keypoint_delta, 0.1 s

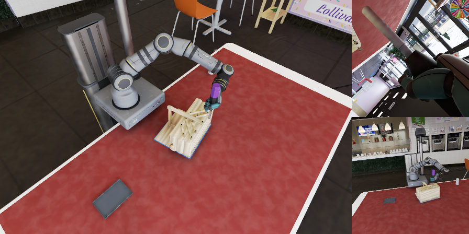R 125 669 578, -88 10 -46, 47 8 -88, 0, tips 30 55 86, 17 29 63, 5 28 61. Base. Camera 946, 1 79 61, 100 -1 0

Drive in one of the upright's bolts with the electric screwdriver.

R480498491501505500501505500t497509494i502507479m500509484 B500500500
